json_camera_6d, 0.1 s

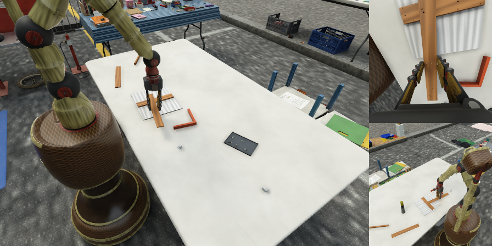R -168 -93 1183, -5 76 65, 95 -16 26, 38. Base. Camera 814, -1 -74 -68
{"arm": {"position": [-0.168, -0.093, 1.183], "rotation": [-0.298, -0.636, 0.712, 0.953, -0.159, 0.256], "gripper": 0.038}, "base": [0.000, 0.000, 0.000]}

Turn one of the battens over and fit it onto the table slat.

{"arm": {"position": [-0.204, -0.118, 1.214], "rotation": [-0.348, -0.633, 0.691, 0.937, -0.203, 0.285], "gripper": 0.032}, "base": [0.000, 0.000, 0.000]}
